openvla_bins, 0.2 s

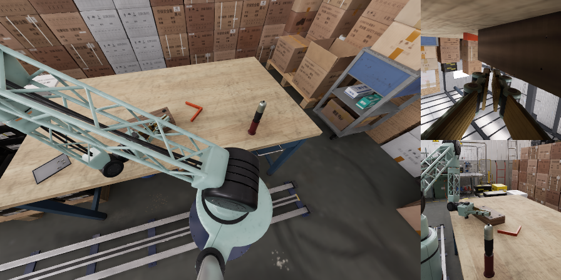R -253 -115 784, 58 -67 47, -81 -53 25, 6. Base. Camera 668, 0 -57 -82

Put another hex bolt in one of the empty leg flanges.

129 129 129 128 128 128 8 128 128 128
